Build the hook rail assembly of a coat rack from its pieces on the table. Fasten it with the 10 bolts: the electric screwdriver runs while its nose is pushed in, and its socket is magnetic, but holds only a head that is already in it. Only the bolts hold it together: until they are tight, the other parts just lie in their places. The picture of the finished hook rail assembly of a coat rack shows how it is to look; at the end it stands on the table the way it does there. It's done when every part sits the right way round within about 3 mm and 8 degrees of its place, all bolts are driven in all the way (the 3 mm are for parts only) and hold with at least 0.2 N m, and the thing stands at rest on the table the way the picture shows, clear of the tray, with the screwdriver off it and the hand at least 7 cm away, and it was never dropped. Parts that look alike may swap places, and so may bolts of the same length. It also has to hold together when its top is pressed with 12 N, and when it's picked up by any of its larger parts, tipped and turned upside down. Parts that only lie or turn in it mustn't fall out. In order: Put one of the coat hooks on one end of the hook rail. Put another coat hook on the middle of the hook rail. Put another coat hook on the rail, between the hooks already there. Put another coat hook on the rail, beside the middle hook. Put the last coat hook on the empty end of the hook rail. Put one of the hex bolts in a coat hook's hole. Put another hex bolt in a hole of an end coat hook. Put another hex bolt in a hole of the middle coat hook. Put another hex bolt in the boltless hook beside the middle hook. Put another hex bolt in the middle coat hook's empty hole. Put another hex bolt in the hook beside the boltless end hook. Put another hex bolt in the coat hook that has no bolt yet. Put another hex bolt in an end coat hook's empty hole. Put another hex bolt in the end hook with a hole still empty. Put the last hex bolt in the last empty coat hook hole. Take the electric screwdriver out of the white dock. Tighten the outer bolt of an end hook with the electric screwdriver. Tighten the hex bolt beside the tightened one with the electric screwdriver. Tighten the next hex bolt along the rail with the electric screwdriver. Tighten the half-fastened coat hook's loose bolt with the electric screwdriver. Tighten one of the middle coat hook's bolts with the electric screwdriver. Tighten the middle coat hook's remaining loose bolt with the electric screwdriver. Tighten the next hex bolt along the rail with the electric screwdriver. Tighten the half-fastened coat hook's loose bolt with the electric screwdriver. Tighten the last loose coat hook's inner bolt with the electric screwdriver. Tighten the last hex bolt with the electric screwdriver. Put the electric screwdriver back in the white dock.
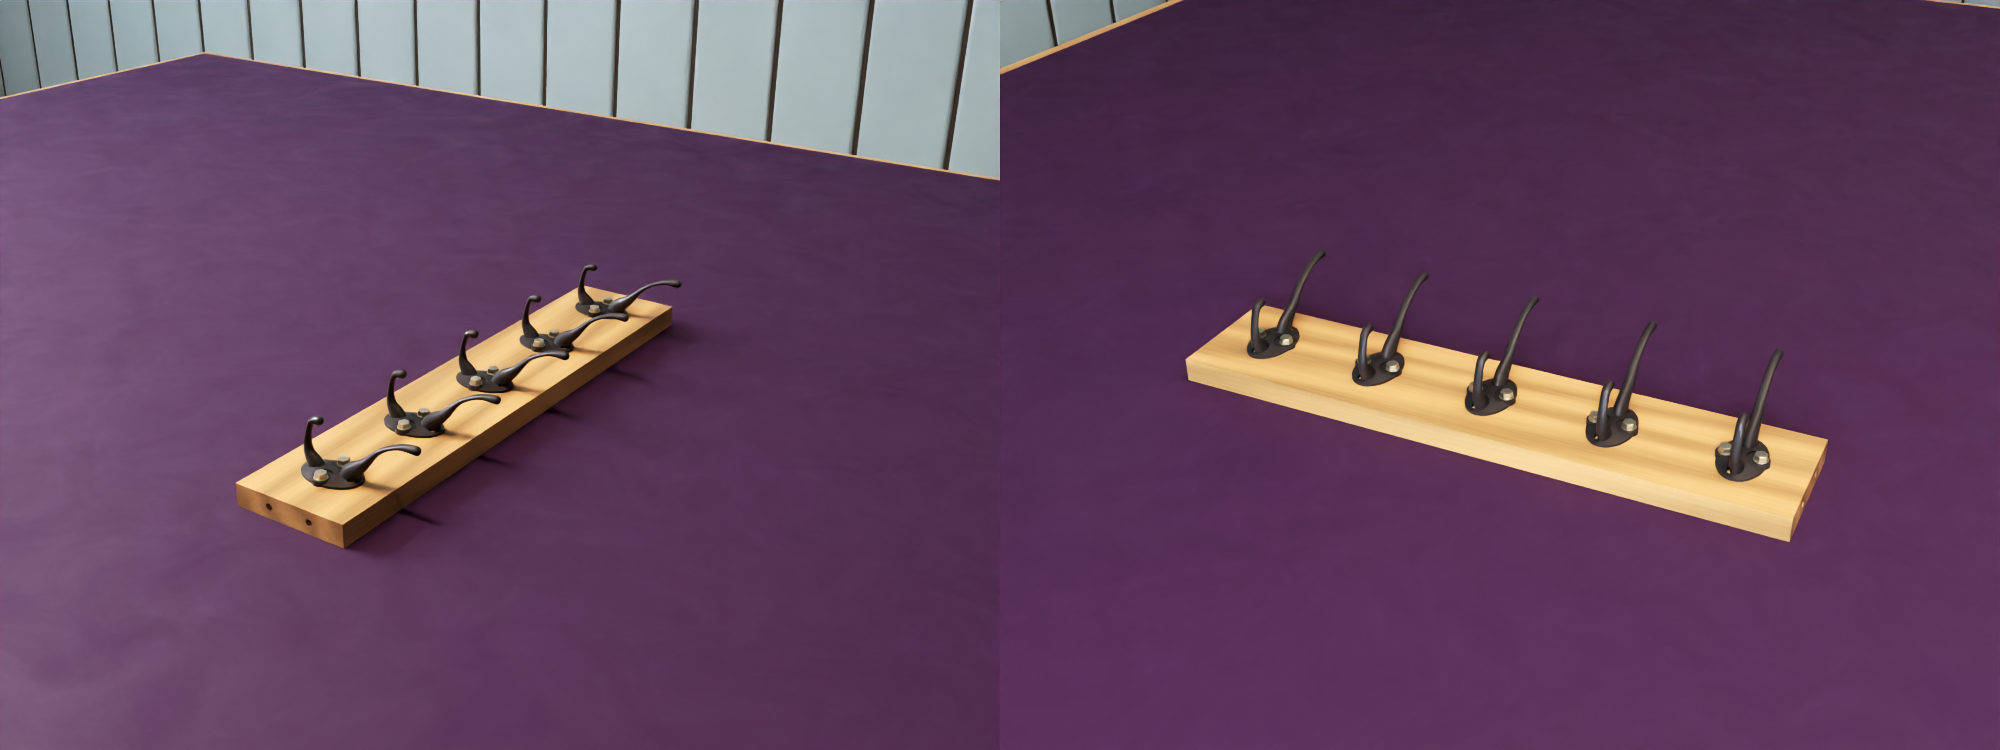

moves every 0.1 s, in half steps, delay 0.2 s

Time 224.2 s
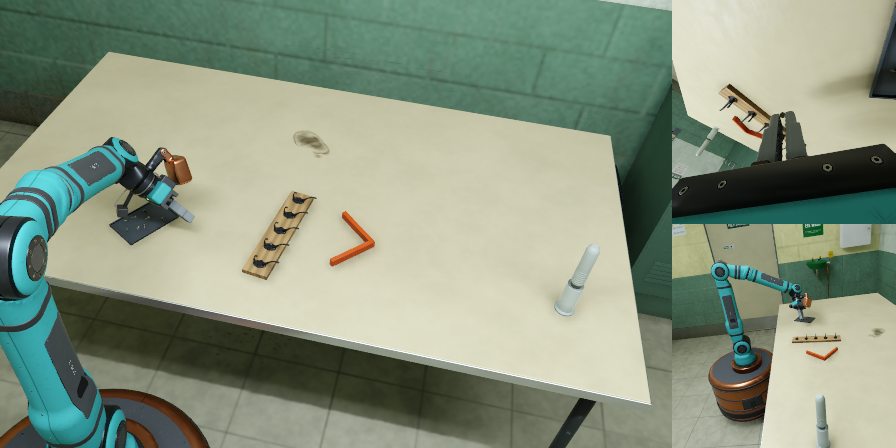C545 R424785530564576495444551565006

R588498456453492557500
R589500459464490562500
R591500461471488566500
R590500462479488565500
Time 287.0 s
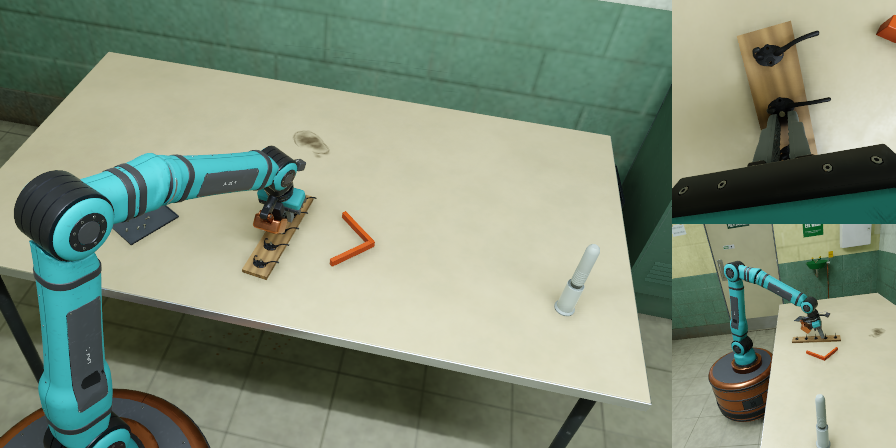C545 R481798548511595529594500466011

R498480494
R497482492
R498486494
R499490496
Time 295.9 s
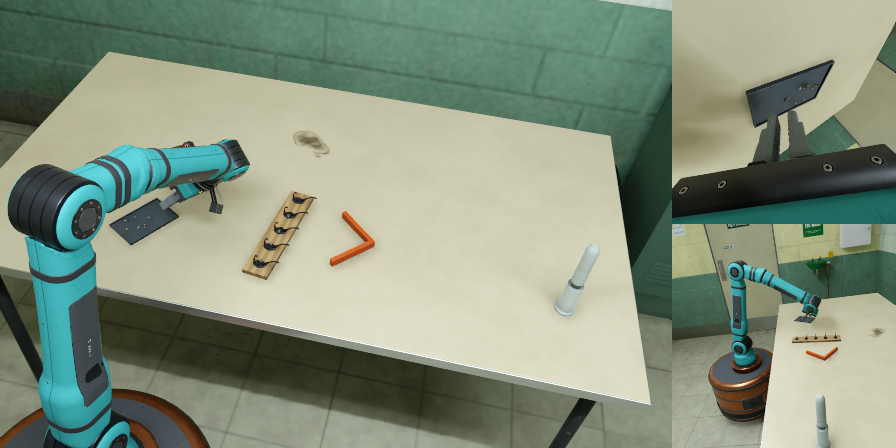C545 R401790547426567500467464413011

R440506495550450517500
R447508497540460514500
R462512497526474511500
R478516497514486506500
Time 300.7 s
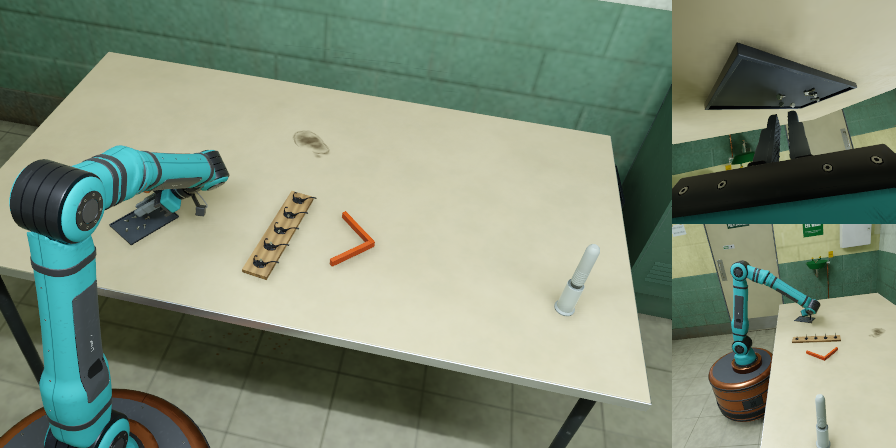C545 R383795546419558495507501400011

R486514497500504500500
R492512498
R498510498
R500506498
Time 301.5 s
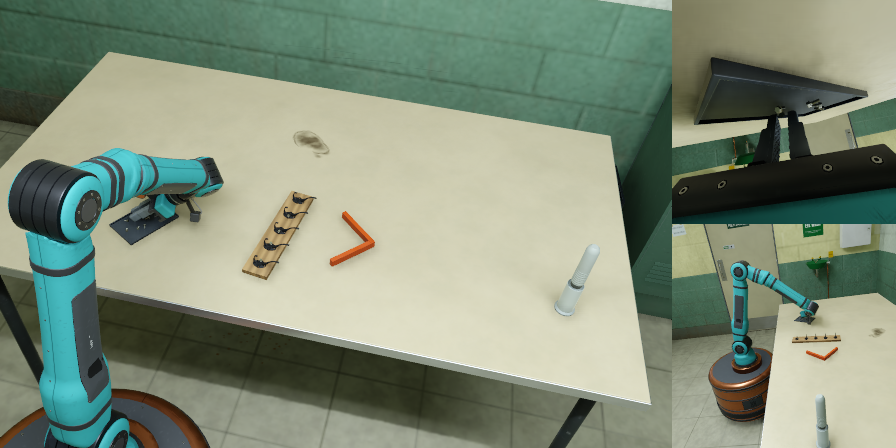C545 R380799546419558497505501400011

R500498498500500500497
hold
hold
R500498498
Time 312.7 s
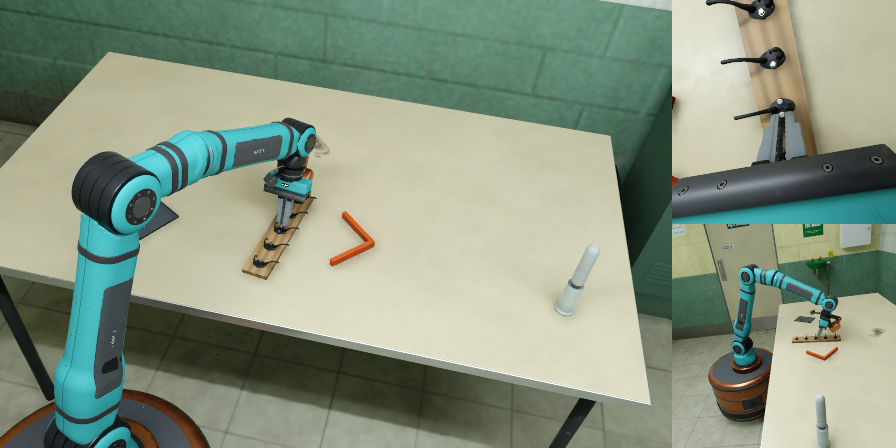C545 R478796541488593466406500533006

R499502498
R499502498
R499502498
R499502498
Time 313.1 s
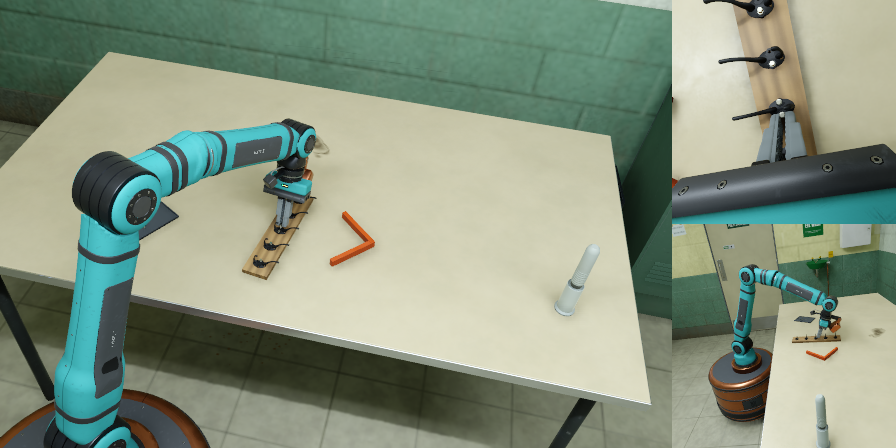C545 R478797541488593466406500533006

hold
hold
hold
hold
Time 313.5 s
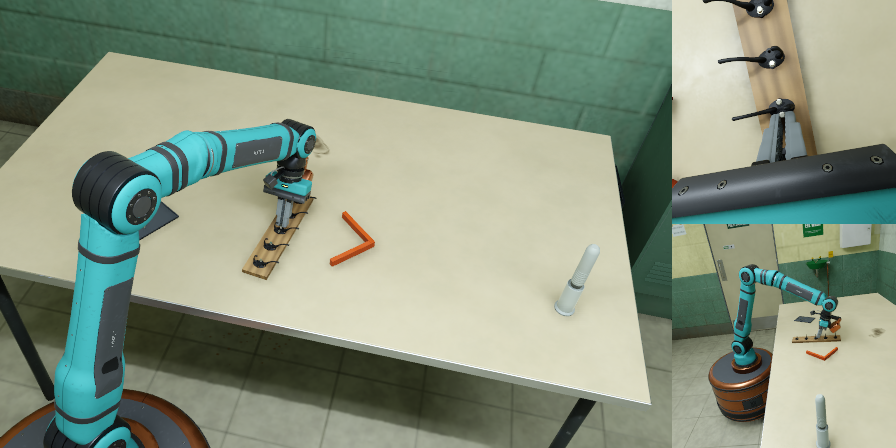C545 R478797541488593466406500533006

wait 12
R501500497
R502500499
R500502500
R498500501
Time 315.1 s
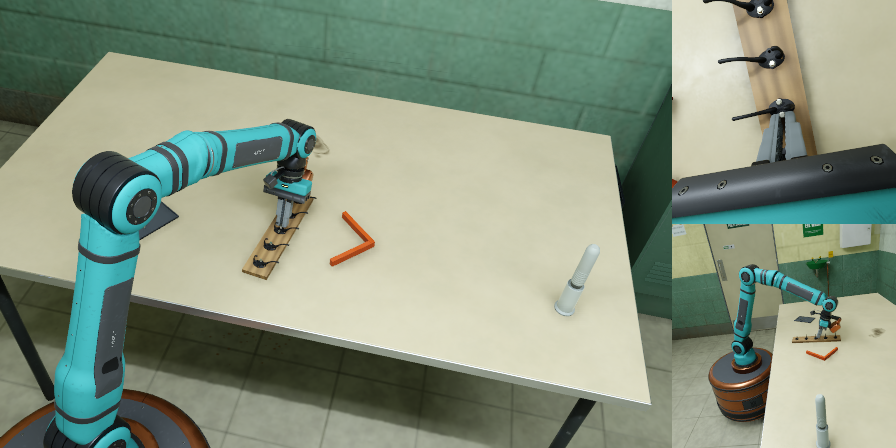C545 R478797541488593466406500533006

R496498501
hold
R497498499
R499498496
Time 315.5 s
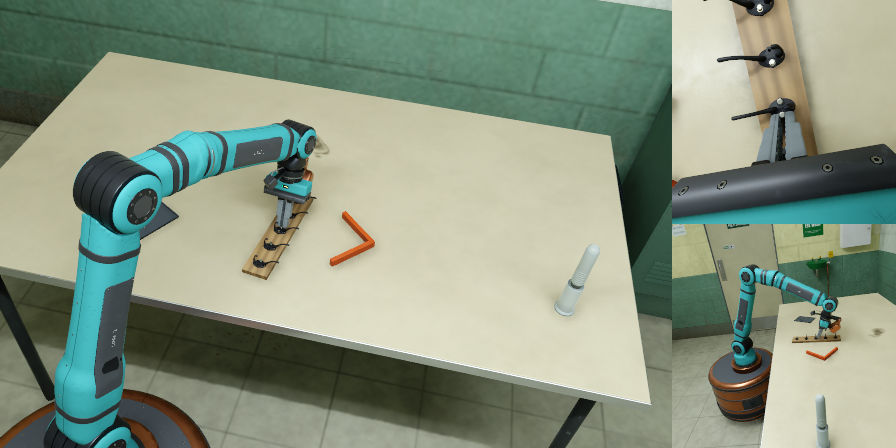C545 R478798541488593466406500533006

hold
R501496496
R501496497
hold
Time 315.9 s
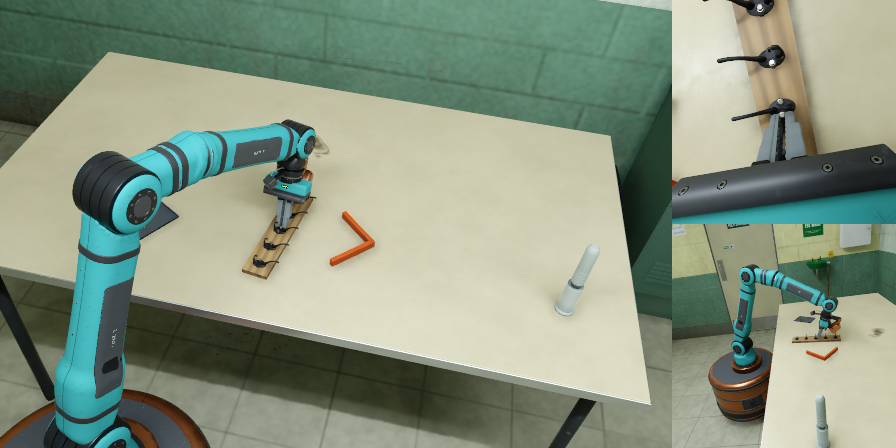C545 R478798541488593466406500533006

R499496498
hold
R497498499
hold
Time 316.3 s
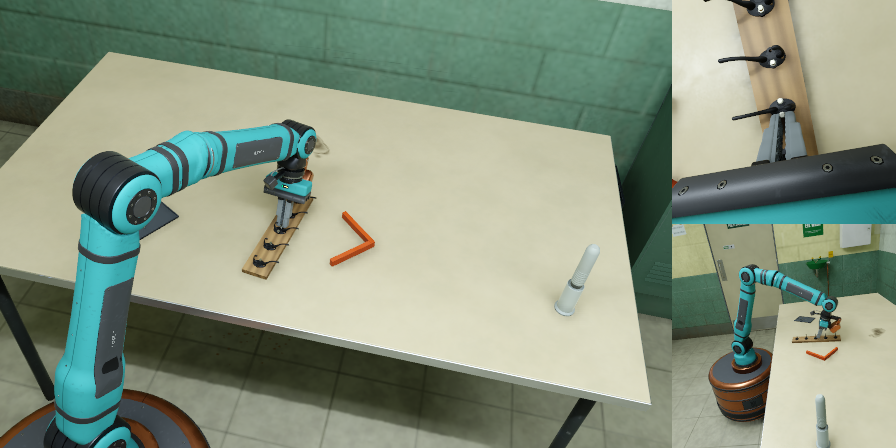C545 R478798541488593466406500533006

hold
hold
hold
hold
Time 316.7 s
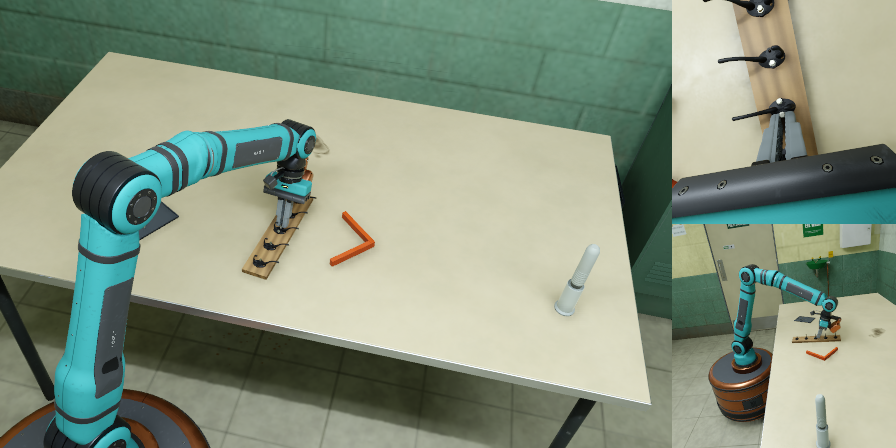C545 R478798541488593466406500533006

hold
hold
hold
hold
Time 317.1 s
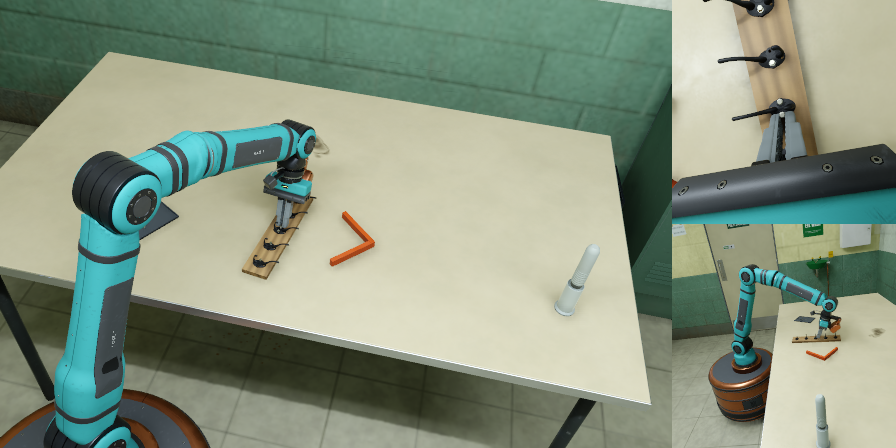C545 R478798541488593466406500533006

hold
hold
hold
R499498498500500500506
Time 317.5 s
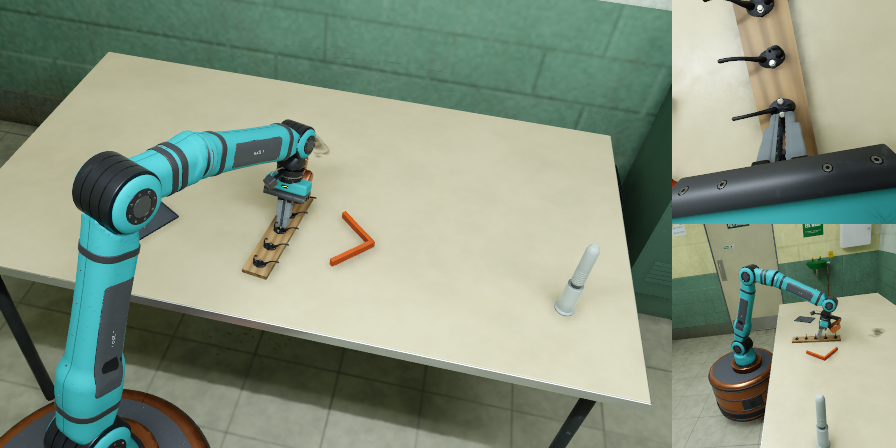C545 R478798541488593466406500533006

hold
hold
R500496500
R500492500
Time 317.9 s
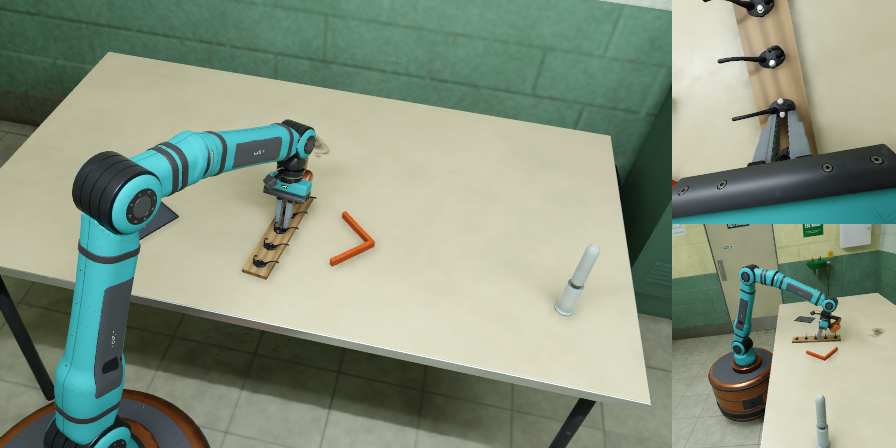C545 R478798541488593466406500533012

R501488502
R501482504
R501480504
R501480504
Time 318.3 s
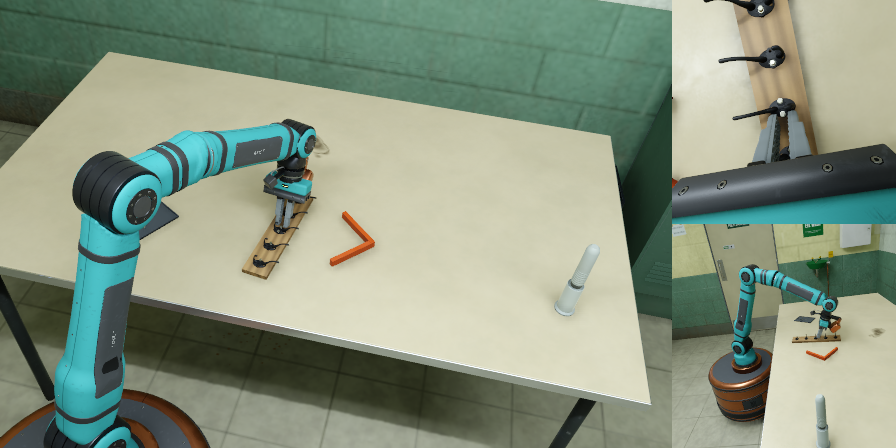C545 R478797541488593466406500533012

R501484504
hold
hold
hold
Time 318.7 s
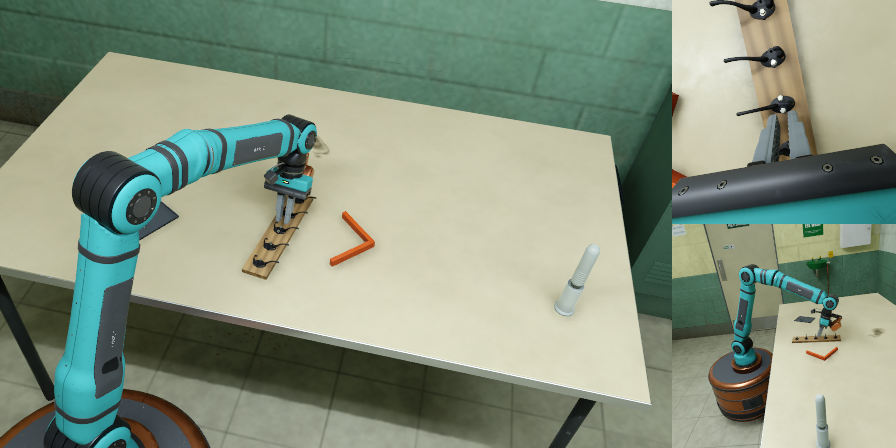C545 R478794542488593466406500533012

R499496498
hold
hold
hold
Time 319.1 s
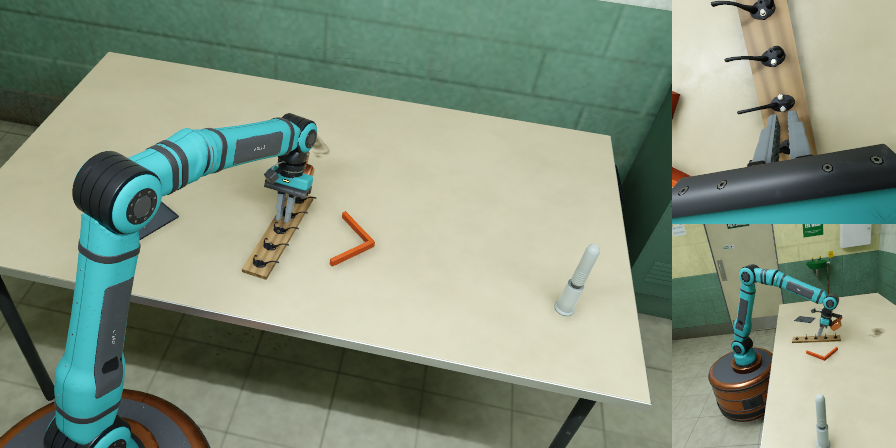C545 R478794542488593466406500533012

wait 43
R499496498
R497484499
R497468499501500502500
R487448498505494507500
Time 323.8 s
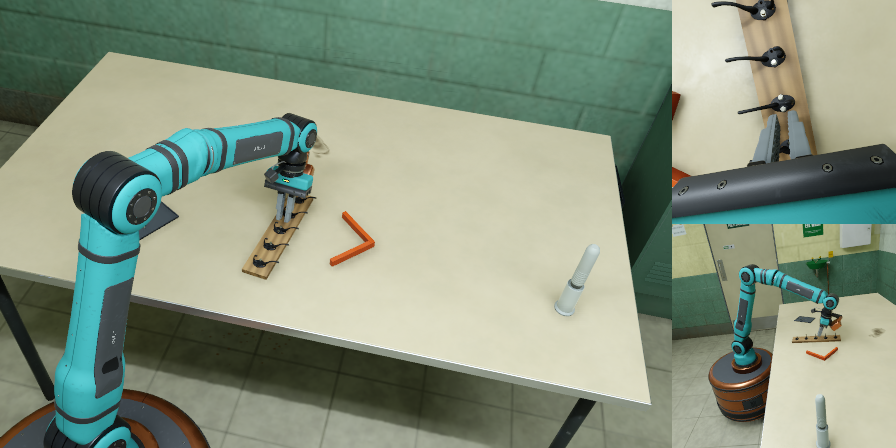C545 R478794542488593466406500533012

R472438499509488514500
R440446498515476524500
R409464499521464533500
R389482498527456540500
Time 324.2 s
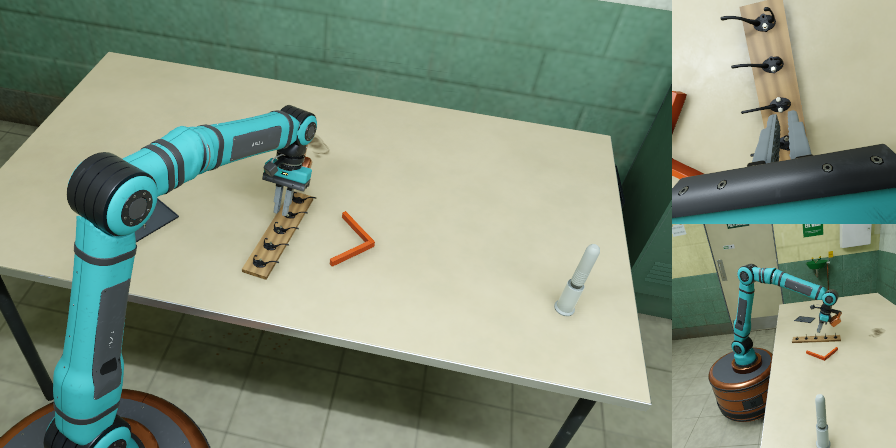C545 R476786542486594468405496529012

R380488498533452542500
R380494496538450544500
R381494495540450544500
R382494495545450543500
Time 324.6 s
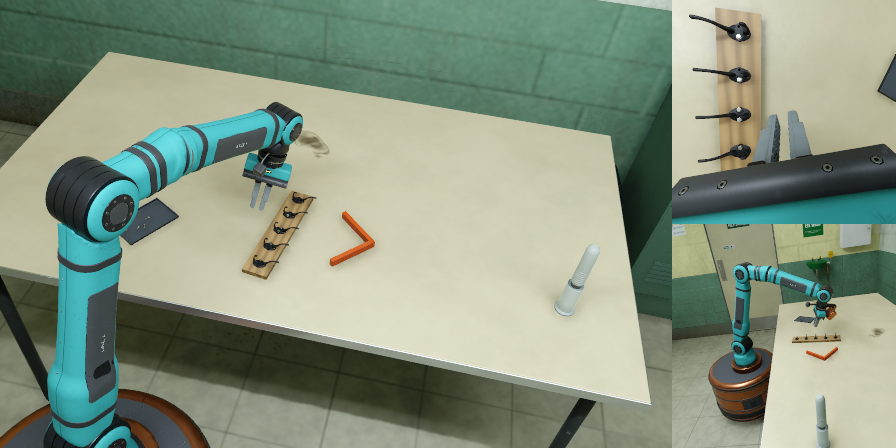C545 R459783542473593476404474504012

R382492497549452542500
R383494496552452542500
R385496496556454539500
R387498497557456536500
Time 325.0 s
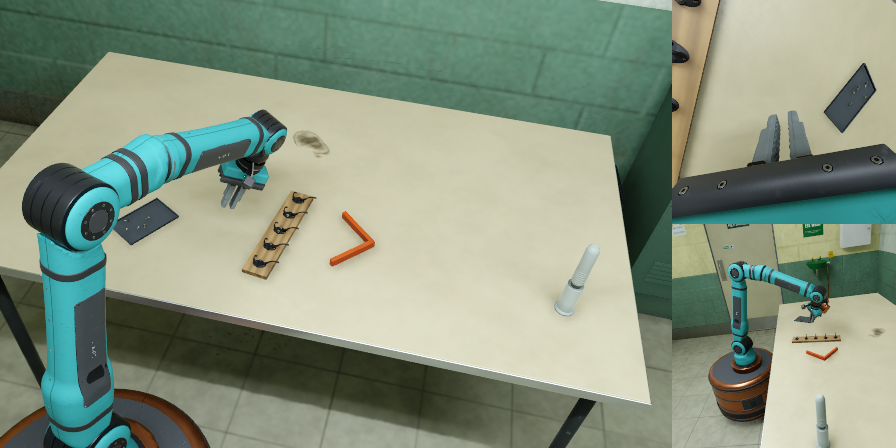C545 R441783542457590489415456470012

R385498499559458534500
R385498498560460532500
R384500497562462529500
R381504497563464526500
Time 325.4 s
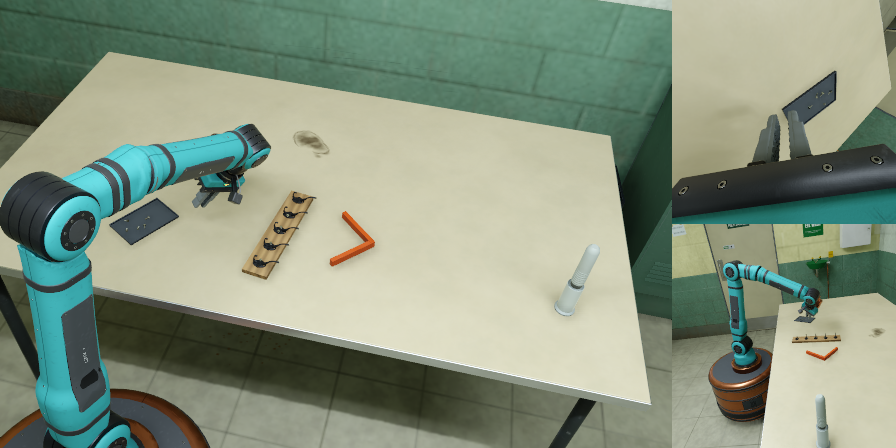C545 R423783541442581502435456438012

R378506497561466523500
R375508496561468520500
R376510496557470516500
R385520496551474513500
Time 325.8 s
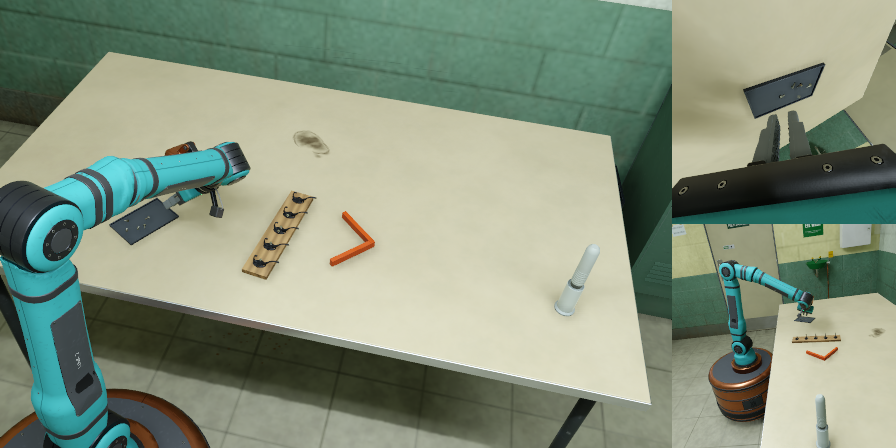C545 R404783541430570515455473415012

R398528495541478511500
R427542497530486506500
R451548499520494504500
R475544499
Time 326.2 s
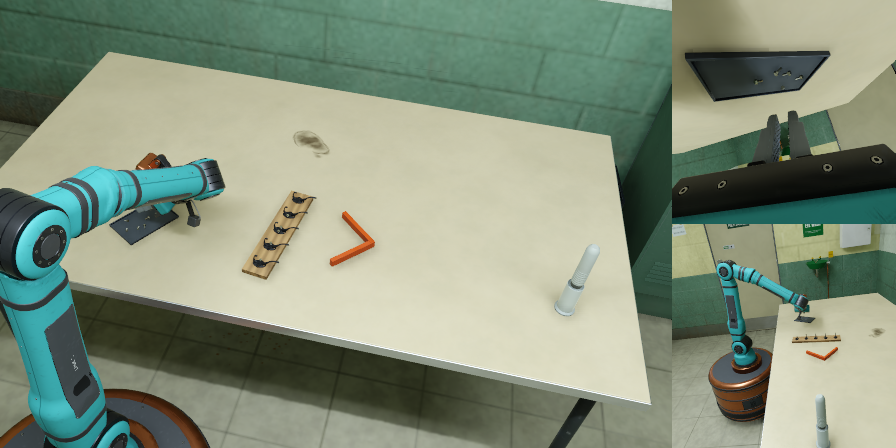C545 R386786541423560521470495405012

R487532498
R495516497
hold
hold
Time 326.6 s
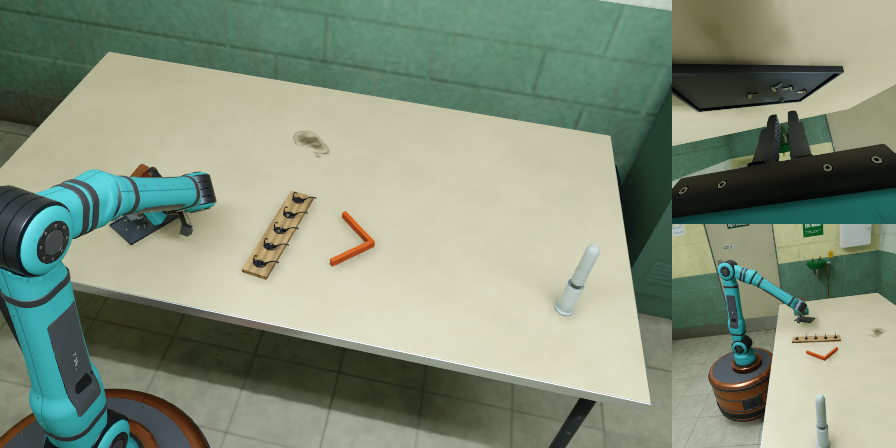C545 R382793541422558524471501404012

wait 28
R496500501
R492502502
R489504503
R484506503
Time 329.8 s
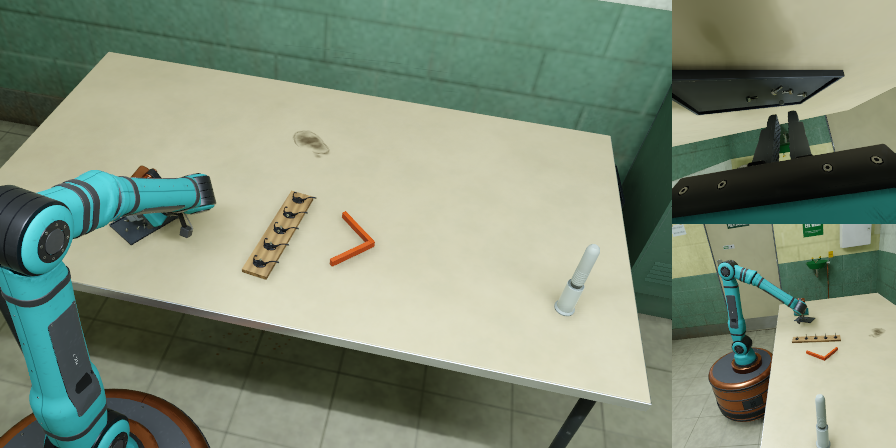C545 R382794541422558524471501404012

R480508504502502499500
R476510503
R478512503
R482514503
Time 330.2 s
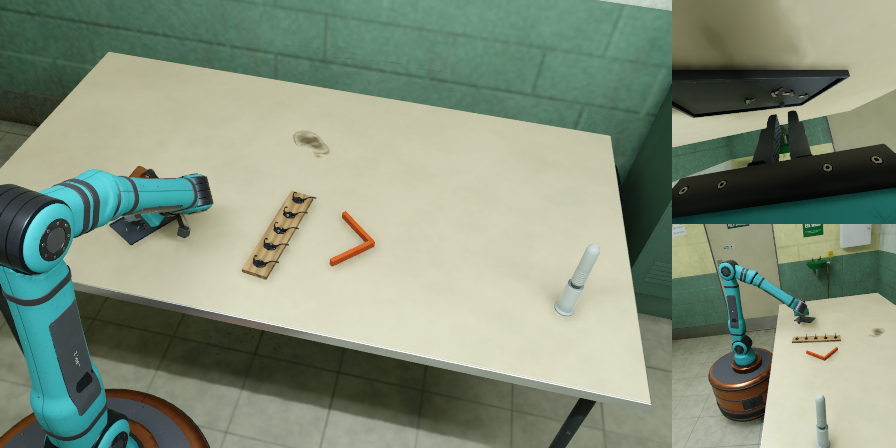C545 R379795542422558524471501404012

R490514501
R494512500
R497508499
R499506498
